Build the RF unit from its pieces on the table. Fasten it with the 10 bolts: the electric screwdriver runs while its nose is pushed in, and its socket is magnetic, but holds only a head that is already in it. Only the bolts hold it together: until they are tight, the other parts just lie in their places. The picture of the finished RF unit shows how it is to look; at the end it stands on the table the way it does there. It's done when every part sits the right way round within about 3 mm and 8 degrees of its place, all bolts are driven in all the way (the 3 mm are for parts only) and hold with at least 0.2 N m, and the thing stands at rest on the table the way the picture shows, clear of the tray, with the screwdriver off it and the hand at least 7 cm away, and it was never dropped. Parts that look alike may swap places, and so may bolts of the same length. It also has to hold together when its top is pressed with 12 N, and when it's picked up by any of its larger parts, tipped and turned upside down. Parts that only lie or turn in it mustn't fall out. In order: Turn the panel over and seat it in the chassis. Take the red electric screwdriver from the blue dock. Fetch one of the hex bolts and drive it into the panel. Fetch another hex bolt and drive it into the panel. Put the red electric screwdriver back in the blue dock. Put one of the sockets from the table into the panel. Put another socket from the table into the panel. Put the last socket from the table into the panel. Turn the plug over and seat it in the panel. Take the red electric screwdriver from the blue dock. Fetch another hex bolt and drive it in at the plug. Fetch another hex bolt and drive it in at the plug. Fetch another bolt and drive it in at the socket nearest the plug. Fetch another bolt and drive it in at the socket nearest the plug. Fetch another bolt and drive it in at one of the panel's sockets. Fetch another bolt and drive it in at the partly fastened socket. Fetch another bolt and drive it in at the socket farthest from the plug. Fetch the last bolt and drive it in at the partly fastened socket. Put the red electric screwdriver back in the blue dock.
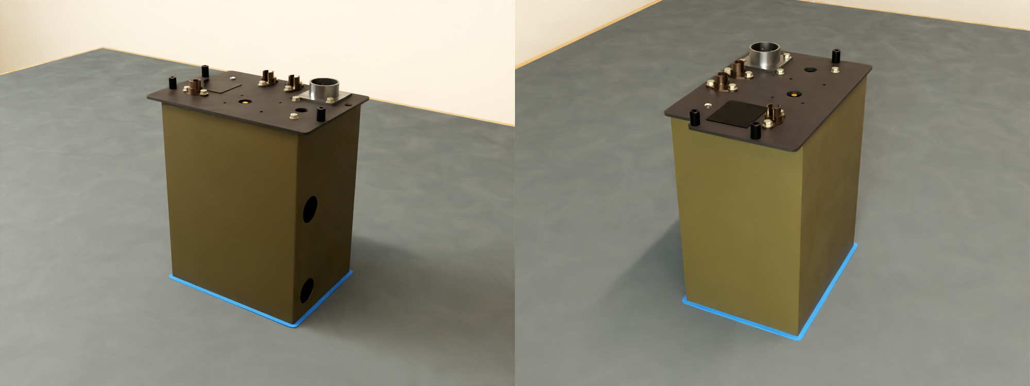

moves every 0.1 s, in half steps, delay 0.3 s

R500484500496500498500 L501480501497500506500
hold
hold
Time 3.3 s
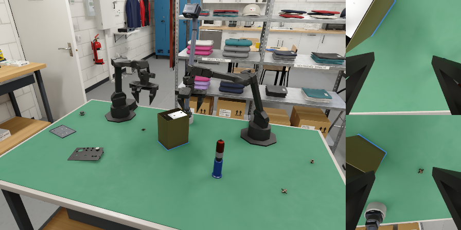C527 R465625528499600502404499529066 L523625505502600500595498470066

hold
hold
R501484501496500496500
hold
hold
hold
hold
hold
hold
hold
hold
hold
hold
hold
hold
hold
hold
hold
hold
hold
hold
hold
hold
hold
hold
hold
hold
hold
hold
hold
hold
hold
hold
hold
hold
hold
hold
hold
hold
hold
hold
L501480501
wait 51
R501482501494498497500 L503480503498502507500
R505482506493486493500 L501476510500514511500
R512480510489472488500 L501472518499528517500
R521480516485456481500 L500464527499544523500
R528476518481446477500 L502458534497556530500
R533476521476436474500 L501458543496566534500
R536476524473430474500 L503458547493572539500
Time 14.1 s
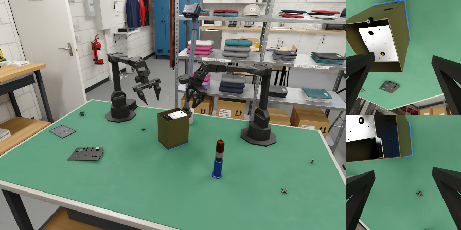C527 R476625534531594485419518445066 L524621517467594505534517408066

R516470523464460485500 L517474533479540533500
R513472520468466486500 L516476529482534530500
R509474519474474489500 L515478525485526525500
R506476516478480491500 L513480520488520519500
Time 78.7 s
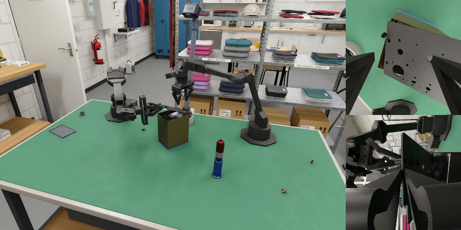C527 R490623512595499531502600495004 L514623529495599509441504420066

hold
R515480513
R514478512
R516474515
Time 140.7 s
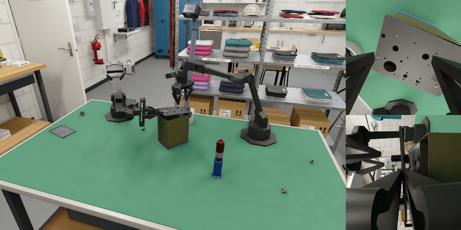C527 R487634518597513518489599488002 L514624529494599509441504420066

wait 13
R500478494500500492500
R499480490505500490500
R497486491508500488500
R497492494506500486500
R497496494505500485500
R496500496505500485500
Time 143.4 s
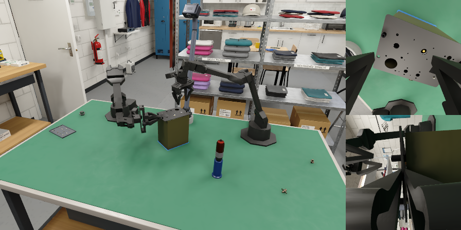C527 R487641518598501520499600498002 L514624529494599509441504420066

hold
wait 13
R499476499497502494522
R499478499496502496500
R499480501494500497500
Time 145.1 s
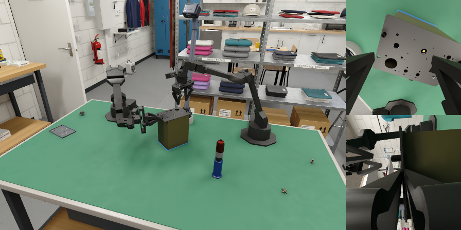C527 R487642518598500519500600499002 L514624529494599509441504420066

hold
hold
hold
hold
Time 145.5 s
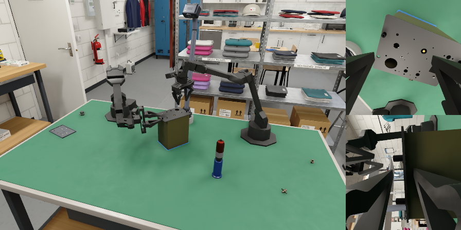C527 R487641518598500519500600499024 L514624529494599509441504420066

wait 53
R492478497 L507480493497498506500
R473478492 L518482475494494503500
R450476484493500498500 L534486452490488498500
R422470477491502503500 L555490427486482494500
R399474474491506508500 L571496406479476489500
R382486476495510521500 L584506397475472485500
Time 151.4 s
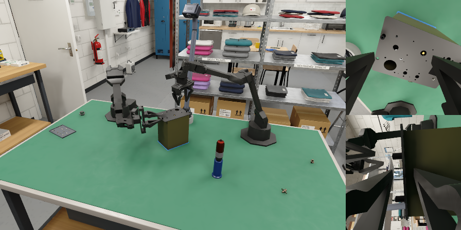C527 R485642518598500520500600499024 L514625528496600508441504419066

R372496480496514531500 L594512396471470483500
R368504484499516540500 L603514399465470483500
R367508489500520541500 L608518402460472483500
R366508494500520544500 L611520408451478483500
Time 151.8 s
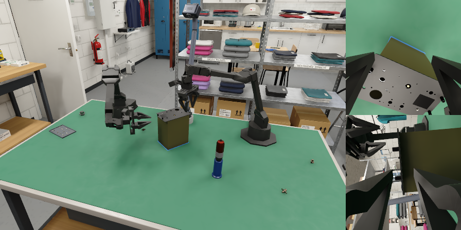C527 R470643514598507517493600500024 L524629514505600498451501413066

R366506496500522544500 L608526413444488481500
R364506501500522544500 L603528420433502478500
R364506506501524543540 L593526427427520475500
R364506512501524543540 L576520441429542470500
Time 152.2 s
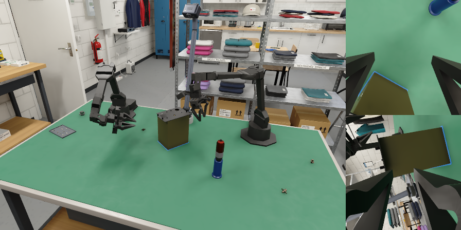C527 R450648513595529509471596505024 L540635500519596479463487408066

R365504516504524543538 L553512454436558466500
R365504522504524543500 L534506466443566463500
R366502526506526541500 L519500474451570459500
R367500530506526541500 L511498482456572453500
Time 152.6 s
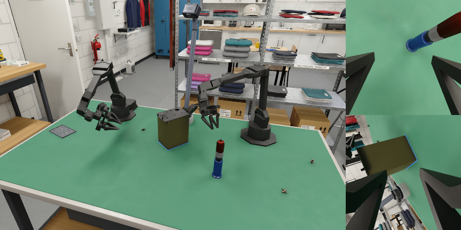C527 R428652513587550499451586513042 L555642488530578445450463422066

R369498535506528541500 L502496490464568452500
R368496540506528541500 L497496494468562454500
R371494546507528540500 L494494500472554458500
R371492552507528540500 L494492503477546464500
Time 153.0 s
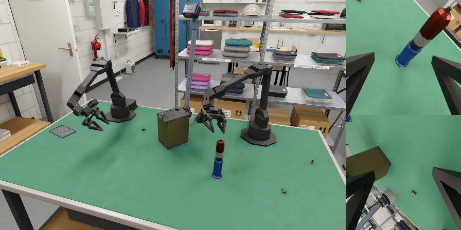C527 R408655518573567492436573526066 L558646484520554418417465456066

R373490558507528540500 L494492505483540470500
R375488562508530539500 L494492505485532475500
R377486568510530540500 L494490505489524483500
R380484573510530540500
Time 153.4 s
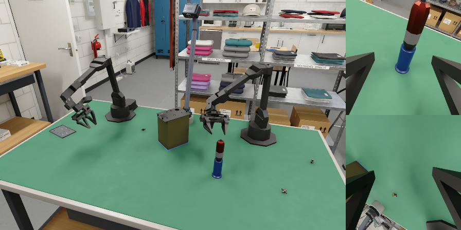C527 R388657525556582487428556540066 L558647484507539408402484485066

R384480578510530540500 L496486504
R387478581511530539500
R391474585511530539500
R395472590513530537500
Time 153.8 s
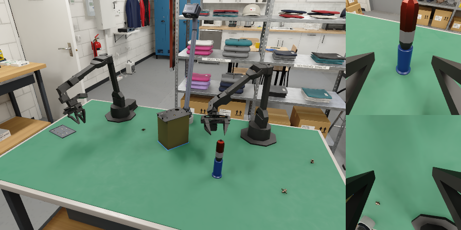C527 R369658536537592487426538555066 L558648484501535406400494497066

R403470590511528536500
R415470585512526533500
R426470577509524530500
R439470567508520526500
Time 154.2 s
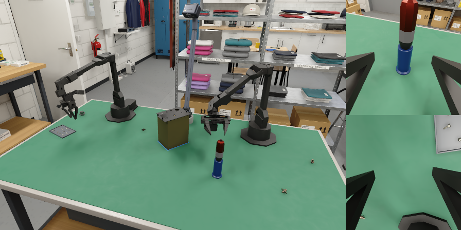C527 R352656549518598490430519569066 L558648484501534406400495497066

R450470558505516523500
R460472548504514519500
R472476537504512516500
hold
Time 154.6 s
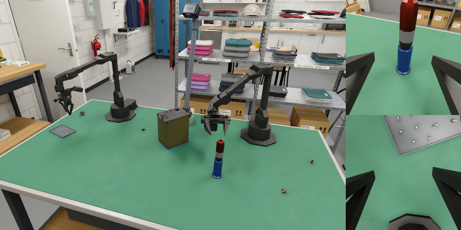C527 R341654561503600496437505578066 L558648484501534406400495497066

R490482512
hold
hold
hold
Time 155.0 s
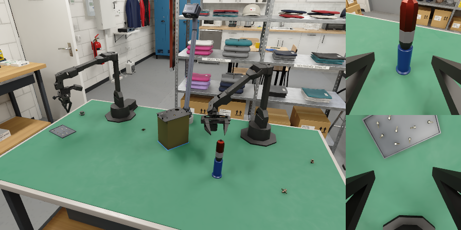C527 R337653566498600499441499581066 L558648484501534406400495497066

R496482501
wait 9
L496484501
L491490487497502503500
L484494468497498503500
L479502443497496503500
L480506420498492504500
L482506407498492504500
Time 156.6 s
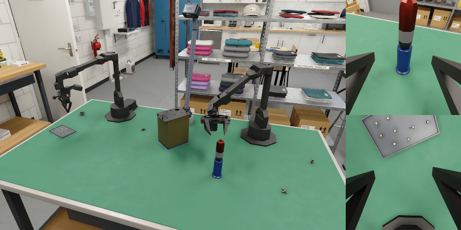C527 R337653566498600499441499581066 L557648484500534406400495498066

L485504402
L489502406498496504500
L490498413
L493492425
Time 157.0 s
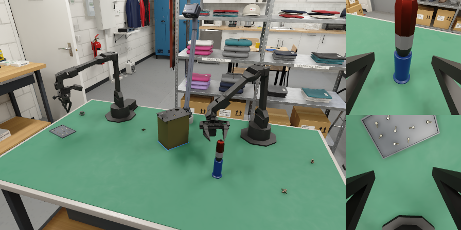C527 R337653566498600499441499581066 L556651473504535406400495495066

L494488435
L494484446
L493484457
L494482470496500504500
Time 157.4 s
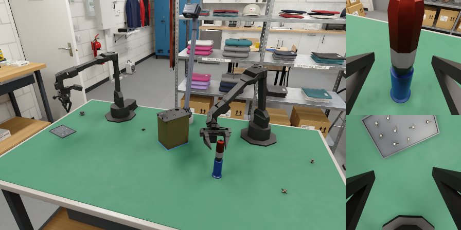C527 R337653566498600499441499581066 L555654461505535407400495493066

hold
L493482487
hold
hold
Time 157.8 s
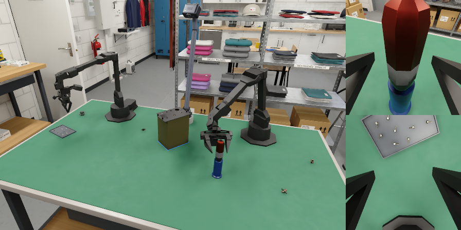C527 R337653566498600499441499581066 L555654455505535407400495493066

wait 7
L495482491497500503460
L495482491497500503460
L495482491496500504460
L495482491496498504460
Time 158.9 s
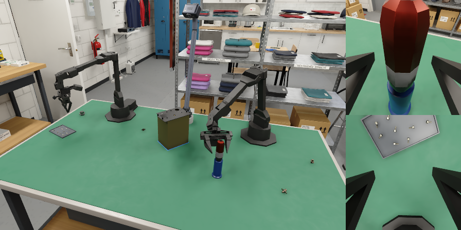C527 R337653566498600499441499581066 L555654455505535407400495493065

L496482493496498504460
L496482493496498504466
hold
hold
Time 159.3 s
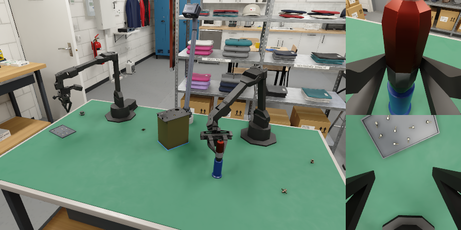C527 R337653566498600499441499581066 L555654455505535406400496493033

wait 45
R494484500
R488494490494506505500
R477508478494512505500
R466530469494522505500
R458550460496528504460
R454564456494532503460
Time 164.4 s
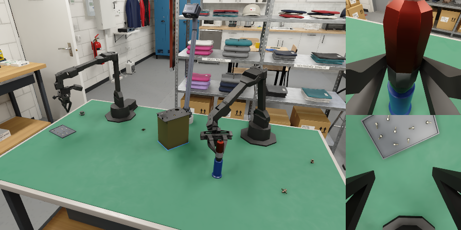C527 R337653566497600499442499582066 L555654455505535406400495493033

R454572453494534503460
R458572455494534503460
R463568458496530504467
R476562465497524503500
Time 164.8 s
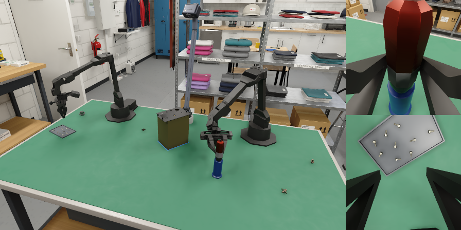C527 R331663561497600498456500590048 L555654455505535406400495493033

R485558475499518501500
R491548484
R495536491
R497522497
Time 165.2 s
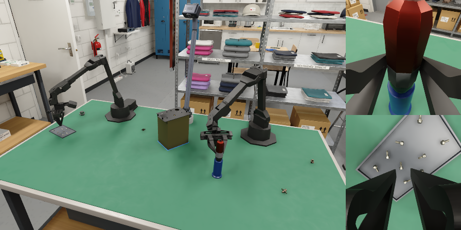C527 R327676557497600498472501596012 L555654455505535406400495493033

R497510497
R497500497499500501500
hold
hold
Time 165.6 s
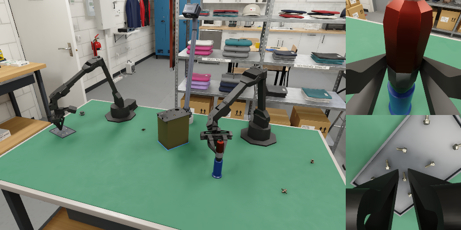C527 R327682556497600498475501597010 L555654455505535406400495493033

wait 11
R497494497
hold
hold
hold
hold
hold
hold
hold
hold
R499498499
R499506501499502501500
R500510503
R500512503
R499512501
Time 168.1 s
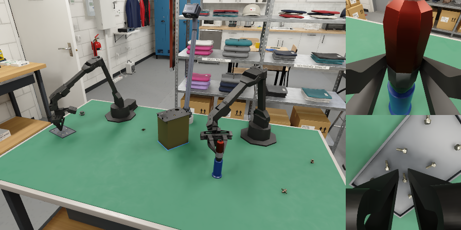C527 R327683556497600498475501597010 L555654455505535406400495493033

R496510501
hold
hold
hold
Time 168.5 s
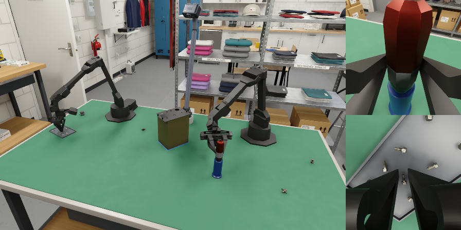C527 R327685556497600498475501597010 L555654455505535406400495493033

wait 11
R494492500
R494486500499502501490
R494484500
hold
R493484501500502503500
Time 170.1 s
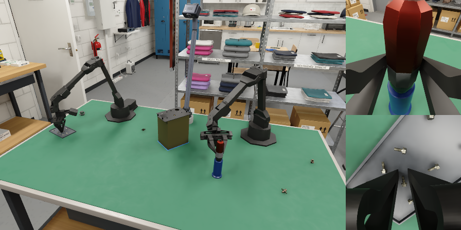C527 R327686556497600498475501597010 L555654455505535406400495493033

hold
hold
hold
hold
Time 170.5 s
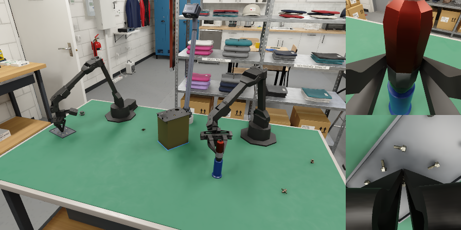C527 R328686556498600499476501597001 L555654455505535406400495493033

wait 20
R490480495 L493482493
R489460494497502506500
R493436490494502505500
R518422481493502501500
R552418468492504494500
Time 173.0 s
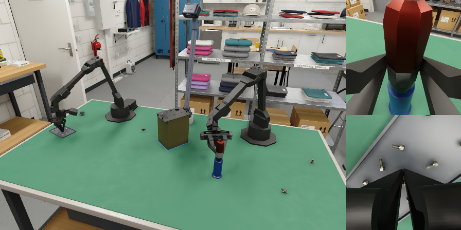C527 R328686557499600499476500597001 L555654455505535406400495492033

R587430455492504486500
R614442446492504480500
R626454448494504476500
R632458451492504474500
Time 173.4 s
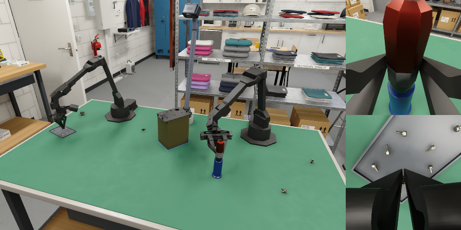C527 R332679555502600499478502598001 L555654455506535406400495492033

R633458455492504474500
R635456460492504474500 L493478493496502504500
R634456463494502473500 L492452494493502507500
R636456464494500473500 L490420495491502508500
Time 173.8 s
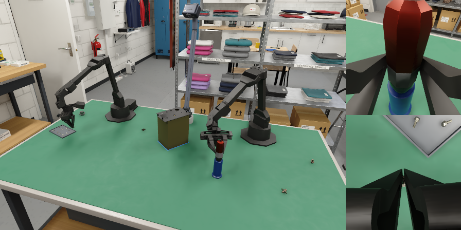C527 R352674548517599497481506598001 L555654455506535406400495492033

R636456464494500473500 L492384497490502510500
R637456465494500473500 L493352498
R638456467493498471500 L494332500
R638454470491498473500 L491328503492502512500
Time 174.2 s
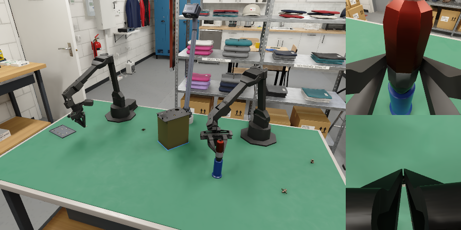C527 R373669543532595495484510598001 L555652455505535406400497493033

R638452473490498471500 L472336517494506511500
R638450475491500470500 L449352533497514511500
R637448474491500470500 L420380555498522507500
R635448475491502470500 L400402571501528504500
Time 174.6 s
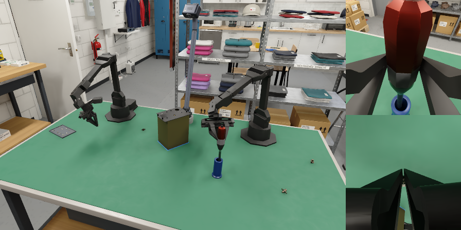C527 R394665538546588494485514598001 L555634455505534406400497494033

R638446478493502469500 L392412581501530504500
R638444481493502469500 L392416584500532506500
R636442485494504467500 L395422587500532506500
R636440488496504466500 L398422590501532507500
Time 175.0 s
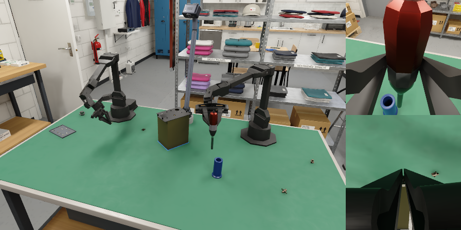C527 R415659534560580492488519597001 L544621462495536407400498504033

R636438491497506465500 L400418593500534508500
R636436494499508463500 L400416595500534511500
R635434495501510463500 L404416597500534511500
R635432498504512463500 L407416600498534513500
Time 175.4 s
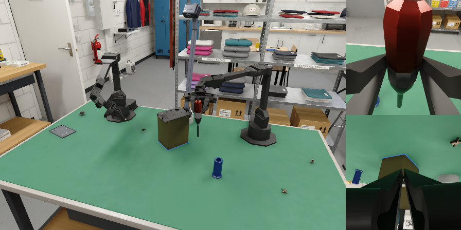C527 R436652532573568490493521598001 L528614476480539410402498521033

R632434501508514462500 L411416604498536513500
R630436502513516461500 L413416606497536514500
R623440503517518462500 L415418609497536514500
R613444501517520465500 L417420610497536514500
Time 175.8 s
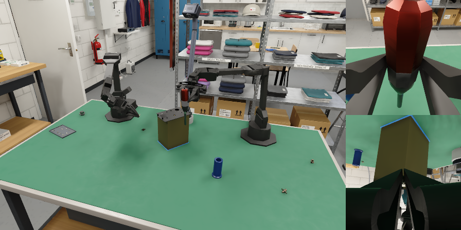C527 R457645531584554488502518598001 L514606491464540416408496538033

R599456504518518470500 L421426612497536514500
R583470505519516474500 L425430610495534515500
R559490505515512481500 L428440605495532515500
R537508504 L434448597494528514500
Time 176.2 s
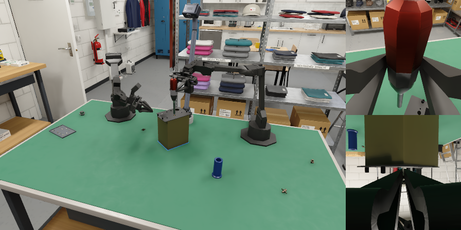C527 R476638532591539484514507599001 L500599507448539424417494555033

R518516502 L443458586495526513500
R508516500 L452464572494520511500
R506508500 L465478554495516510500
L480486535
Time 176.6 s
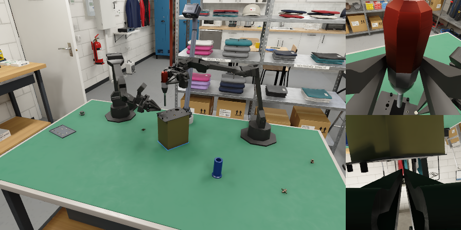C527 R485637533593532482520498598001 L489596523435536433427493568033

L498474513498504513500
R503494500 L513462493499500514500
L517466486
L520464484498498513500
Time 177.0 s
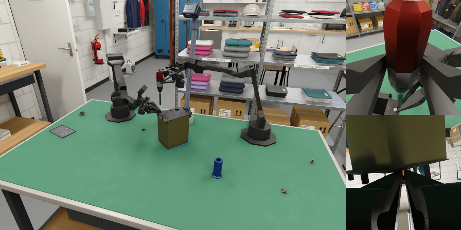C527 R485640532593531481521497598001 L483598531429534438432493573033

L522454482
hold
hold
hold
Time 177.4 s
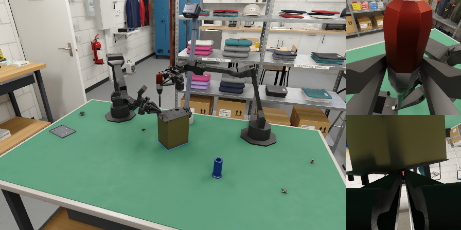C527 R485640532593531481520497598001 L483602531429535438432492573033

hold
hold
hold
hold
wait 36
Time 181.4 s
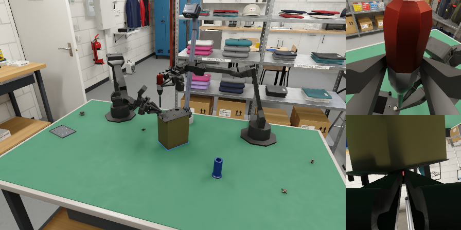C527 R485640532593531481521497598001 L483602530430534438432493573033

L517442489
L522446491
L524452491
L529454493
L527454494
L524452497
L519450496
L517448492
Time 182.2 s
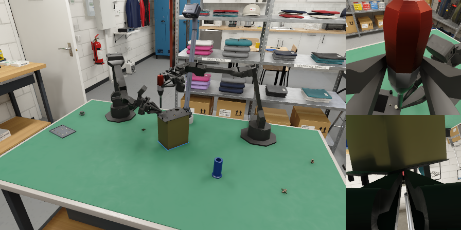C527 R485640532593531481521497598001 L484603530430534437432492572033

L516450491
L516454491
L515458489
L512456486
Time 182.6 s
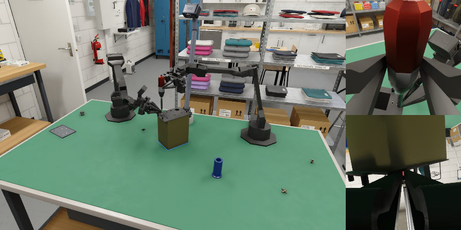C527 R485640532593531481521497598001 L485605530430534437431493572033

L511454482
L511452479
L512452483
L512454492
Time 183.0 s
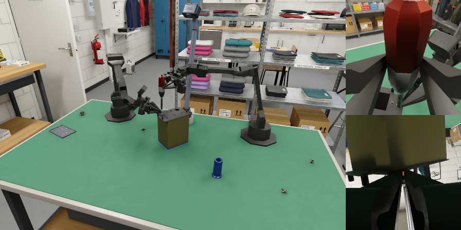C527 R485640532593531481521497598001 L485605530429533438432492573033

L511456500
L513456502
hold
hold
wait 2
